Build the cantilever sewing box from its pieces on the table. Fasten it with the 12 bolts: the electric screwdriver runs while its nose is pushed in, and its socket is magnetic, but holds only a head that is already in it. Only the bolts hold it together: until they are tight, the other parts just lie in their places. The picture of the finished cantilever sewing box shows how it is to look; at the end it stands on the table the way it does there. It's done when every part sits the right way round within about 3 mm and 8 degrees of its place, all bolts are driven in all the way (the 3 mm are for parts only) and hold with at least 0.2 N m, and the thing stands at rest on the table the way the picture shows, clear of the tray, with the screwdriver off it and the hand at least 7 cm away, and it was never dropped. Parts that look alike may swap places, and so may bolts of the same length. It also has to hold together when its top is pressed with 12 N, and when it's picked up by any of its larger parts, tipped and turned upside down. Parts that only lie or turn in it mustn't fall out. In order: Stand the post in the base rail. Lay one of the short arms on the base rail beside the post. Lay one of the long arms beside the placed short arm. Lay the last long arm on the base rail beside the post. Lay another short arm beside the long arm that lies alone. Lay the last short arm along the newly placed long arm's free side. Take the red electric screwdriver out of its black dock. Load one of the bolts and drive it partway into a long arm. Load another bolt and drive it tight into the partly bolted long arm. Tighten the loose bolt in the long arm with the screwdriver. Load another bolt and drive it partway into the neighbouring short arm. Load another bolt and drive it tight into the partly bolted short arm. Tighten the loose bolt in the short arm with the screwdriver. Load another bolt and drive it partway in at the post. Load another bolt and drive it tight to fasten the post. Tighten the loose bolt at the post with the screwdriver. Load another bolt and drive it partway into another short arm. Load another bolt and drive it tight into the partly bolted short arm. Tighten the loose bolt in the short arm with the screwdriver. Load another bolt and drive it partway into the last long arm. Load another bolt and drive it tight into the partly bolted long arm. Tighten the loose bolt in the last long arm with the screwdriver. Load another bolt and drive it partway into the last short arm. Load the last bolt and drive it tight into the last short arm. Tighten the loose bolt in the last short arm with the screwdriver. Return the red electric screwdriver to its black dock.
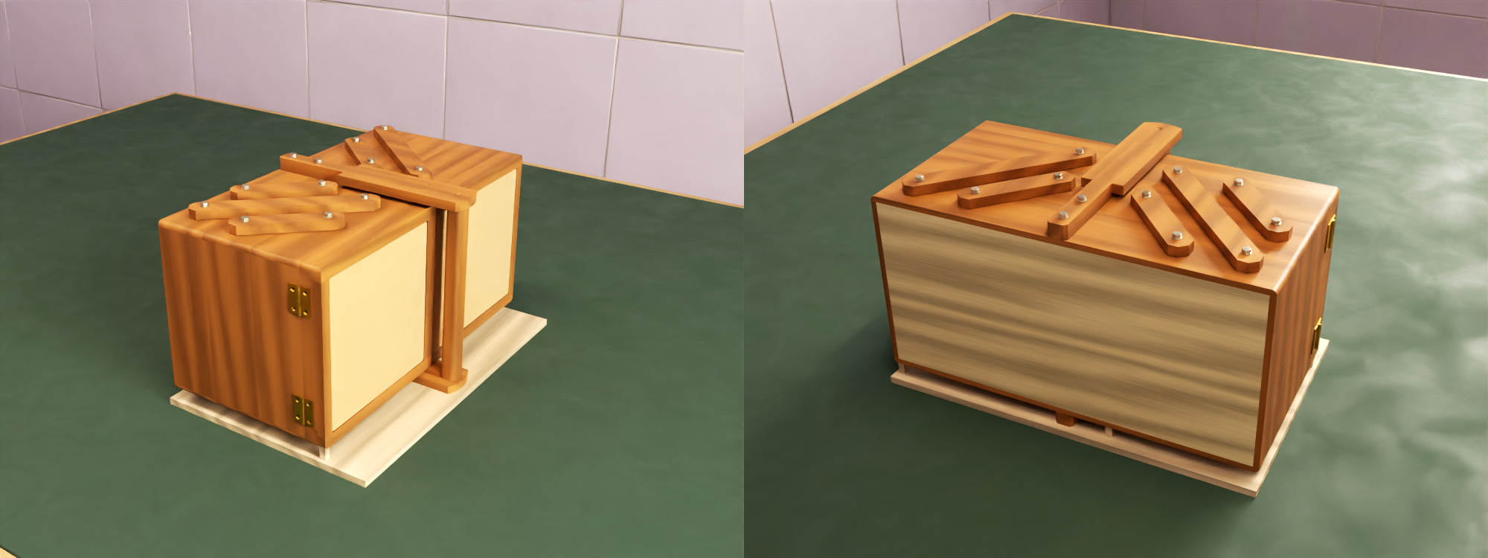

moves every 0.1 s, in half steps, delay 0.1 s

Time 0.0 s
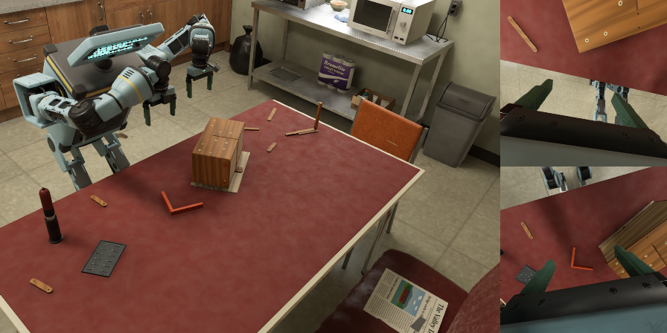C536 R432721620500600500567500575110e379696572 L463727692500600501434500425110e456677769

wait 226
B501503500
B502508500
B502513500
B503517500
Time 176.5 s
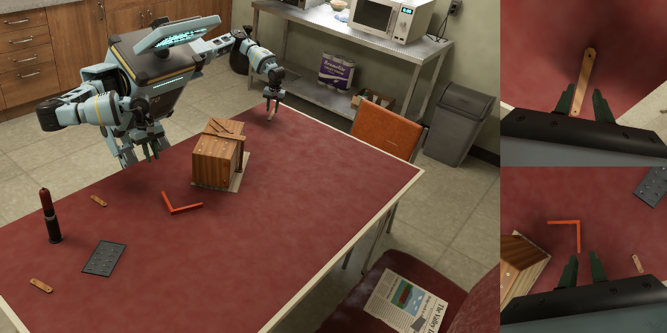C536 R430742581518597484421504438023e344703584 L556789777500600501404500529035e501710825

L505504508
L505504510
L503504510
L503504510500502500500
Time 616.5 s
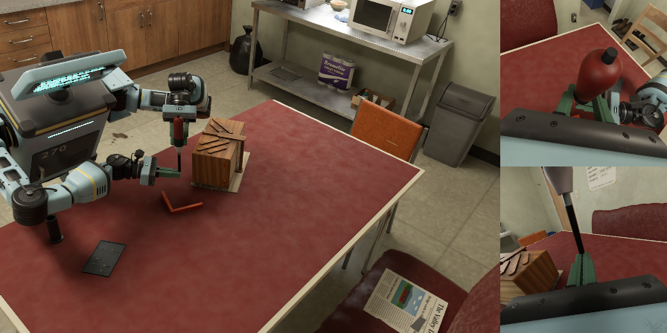C536 R458739559599511507507500400002e356728495 L457707557506569428400500493032e466720652

hold
R500496500
R500498500
R500502500
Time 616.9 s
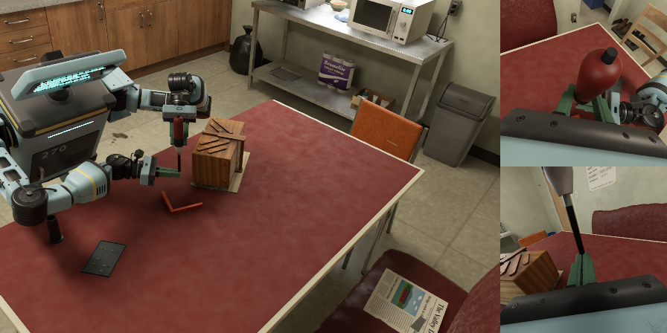C536 R458739559599511507507500400001e355728495 L457707557505569428400500493033e466721652

R498506499
R498506499
hold
R500502500
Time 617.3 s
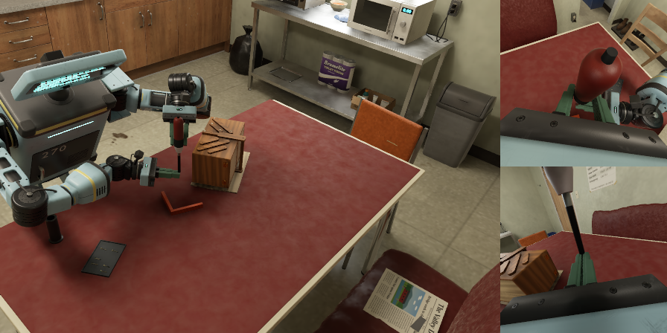C536 R458740559599511507507500400001e355729495 L457707557505570428400500493033e466721652

R500502500
hold
hold
hold
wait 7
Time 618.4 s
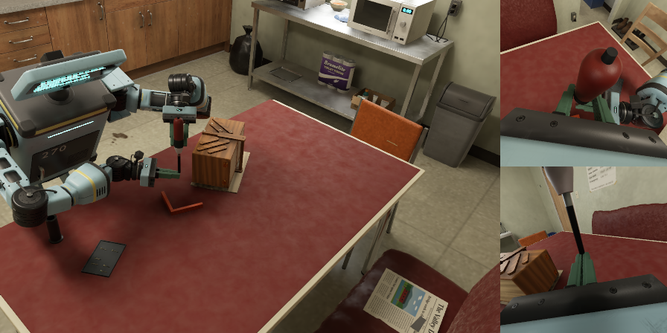C536 R458740559599510507507500400001e355730495 L457708557505570429400500493033e466721652

hold
hold
hold
hold
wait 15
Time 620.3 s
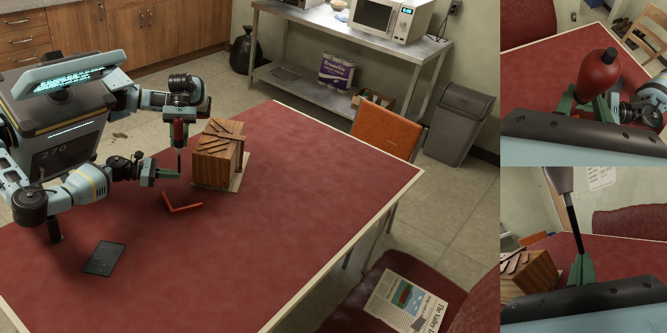C536 R458740559599510507507500400001e355730495 L457708557505570429400500493033e466721652

hold
hold
hold
hold
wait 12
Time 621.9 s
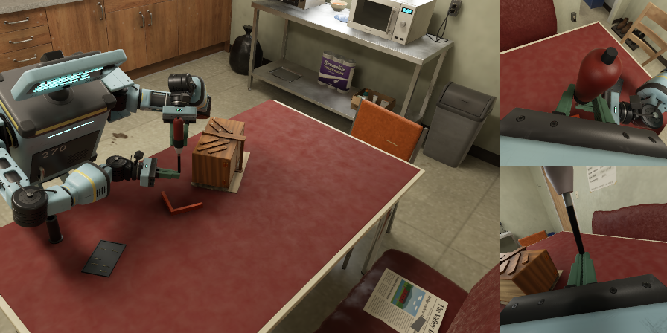C536 R458740559599510507507500400001e355730495 L457708557505570429400500493033e466721652

hold
hold
R500500500500500500515
R500500500500500500510
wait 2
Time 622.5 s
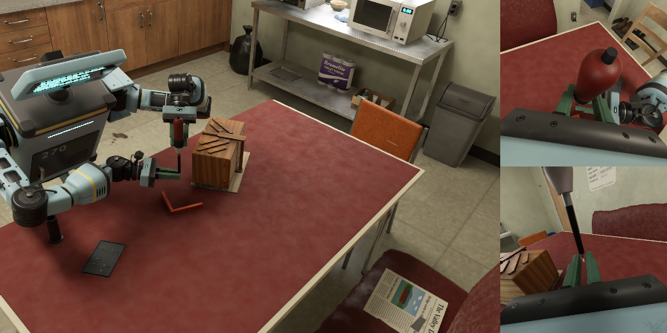C536 R458740559599510507507500400011e355730495 L457708557505570429400500493033e466721652

hold
R489504500
R477508500
R464514493518504509503 L497488501
R452518486545508523500 L498472506
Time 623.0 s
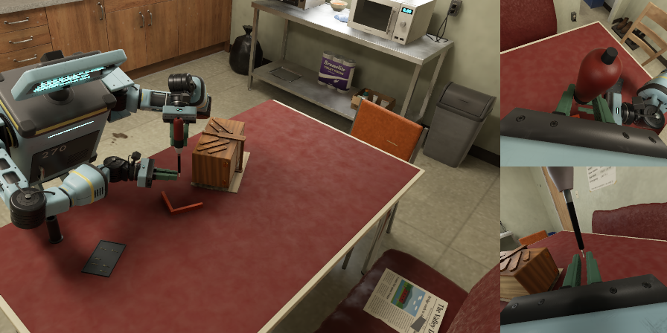C536 R455742559599511507507502400011e354730494 L457708557505570429400500493033e466721652

R448522478562512530497e465518474 L505458526
R450528473568518534500 L514452552e499472536
R456530470571522538500 L520456578
R460530470571526538500 L520464593
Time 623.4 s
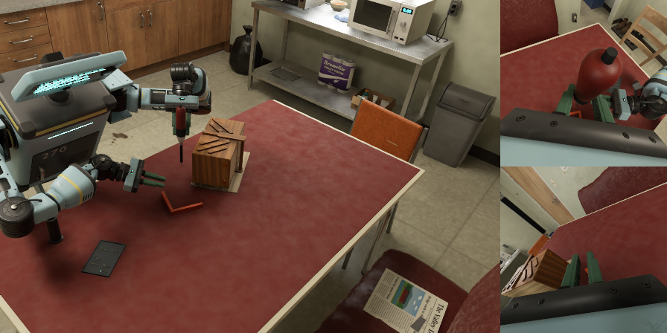C536 R444747553595532506490547412014e346735489 L459699565505570429400500493033e467717655

R460530464568532536500 L523480598
R460532459565538537500 L526490602
R461530462563540537500 L524498601
R463528462561544536500 L521502602e446488614
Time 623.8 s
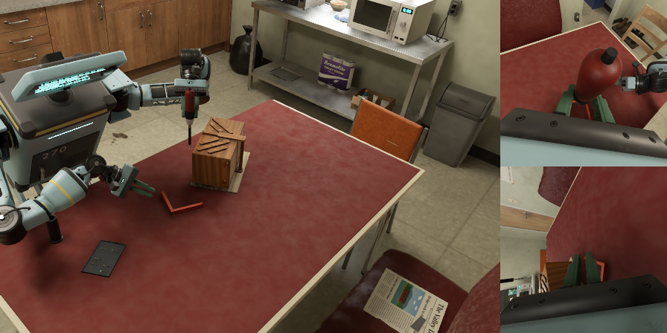C536 R435754545584554505455576453010e339742486 L464695586505570428400500493033e462715674

R464526461557548536500 L522502600
R465526461553550535500 L522502596
R468528460551554534500 L523502592
R471528457547558535500 L523502592e397434592
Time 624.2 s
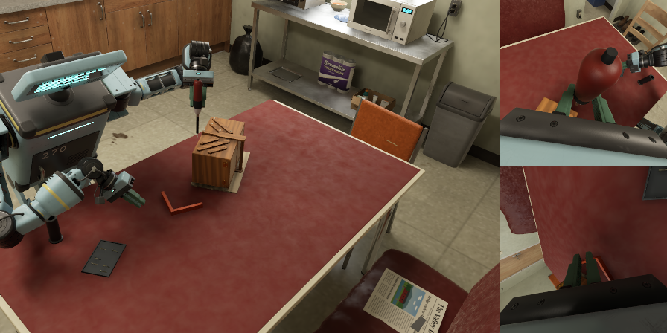C536 R427760537569573505427568509010e335747486 L469696608505570429400500493033e448710699

R469530456544562536500 L523510596
R465534461540564536500 L526518600
R465536463536566535500 L523528598
R466534459532570535500e499510508 L522536596
